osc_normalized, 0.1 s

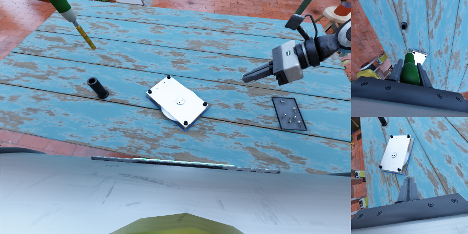R 411 -205 914, 12 65 -75, 96 -28 -9, 3. L 422 279 1137, -2 -15 -99, 83 -55 6, 34. Base. Head 4 64. Camera 102 4 1230, 44 3 -90, 7 -100 0

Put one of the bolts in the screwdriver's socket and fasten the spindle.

[0.004, 0.152, 0.020, 0.096, -0.047, 0.025, 1.00, 0.007, -0.138, -0.039, -0.038, -0.028, -0.164, 1.00, 0.000, 0.000, 0.000, 0.000, 0.000]
